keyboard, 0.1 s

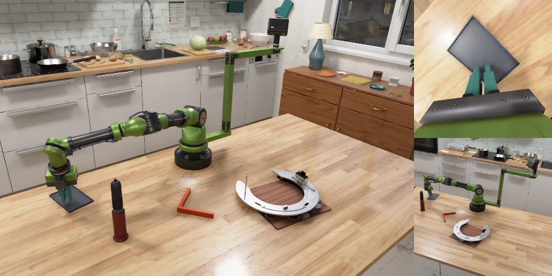R -479 712 1013, -4 98 20, 98 0 20, 12. Camera 747, 1 42 91, 100 -3 0

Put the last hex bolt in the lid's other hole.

> a1 f2
